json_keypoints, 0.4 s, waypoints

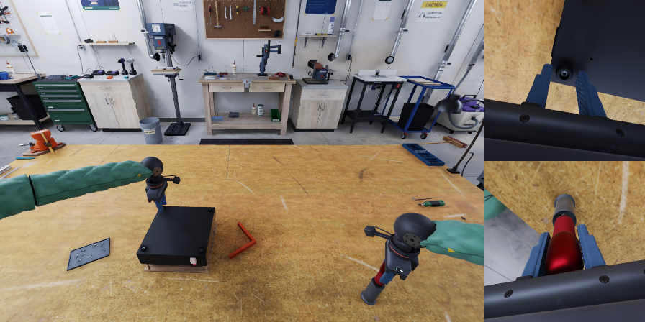R 513 -447 916, 0 1 -100, 86 -50 -1, 35. L 826 359 895, 0 0 -100, -100 0 0, 32. Camera 152 -1 1570, 84 1 -54, 1 -100 0
{"right": {"points": [513.5, -447.7, 1036.2, 489.5, -433.2, 916.4, 536.6, -460.6, 916.0]}, "left": {"points": [826.2, 358.7, 1015.5, 799.7, 358.9, 895.5, 852.0, 358.9, 895.4]}}

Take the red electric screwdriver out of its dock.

{"right": {"points": [513.0, -447.0, 1070.6, 493.4, -435.1, 950.7, 532.0, -457.5, 950.4]}, "left": {"points": [805.8, 393.2, 1045.1, 782.3, 393.6, 925.0, 830.6, 393.7, 925.2]}}
